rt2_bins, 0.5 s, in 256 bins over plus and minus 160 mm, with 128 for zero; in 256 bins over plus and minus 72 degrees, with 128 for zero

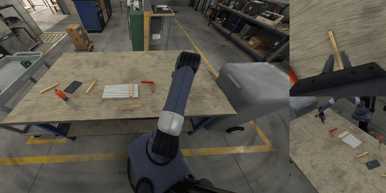R 484 -422 34, 0 0 -100, -41 -91 0, 27. Base. Camera 9 121 688, 55 -25 -80, -42 -91 0

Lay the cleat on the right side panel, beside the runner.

0 127 128 113 128 128 128 186 128 128 128
